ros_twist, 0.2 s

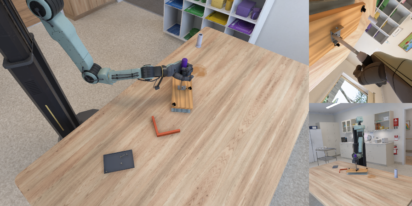R 708 -321 201, 69 -72 -5, 72 69 -5, 0, tips 44 76 123, 27 49 77, 7 48 77, -13 45 71. Base. Camera 229 -986 945, 21 59 -78, 94 -34 0

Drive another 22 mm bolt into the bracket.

twist: {linear: {x: 0.001, y: -0.003, z: -0.003}, angular: {x: 0.00, y: 0.00, z: 0.00}}
gripper: {position: 0.000}
thumb: {thumb_x: 0.000, thumb_y: 0.000, thumb_z: 0.000}
index: {index_x: 0.000, index_y: 0.000, index_z: 0.000}
middle: {middle_x: 0.000, middle_y: 0.000, middle_z: 0.000}
ring: {ring_x: 0.000, ring_y: 0.000, ring_z: 0.000}
cmd_vel: {linear: {x: 0.000, y: 0.000}, angular: {z: 0.00}}
